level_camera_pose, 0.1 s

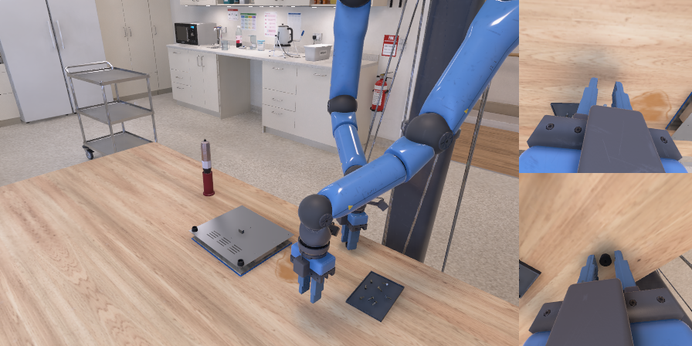R 280 674 889, 0 100 0, -24 0 97, 30. L 120 619 624, 1 100 0, -63 0 78, 27. Base. Camera 694, 0 44 90, 100 0 0
R570669472500600500476500597030 L530655406501600500437500578027 B500500500

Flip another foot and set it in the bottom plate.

R570669472499600500476500597000 L530655406500600500437500578027
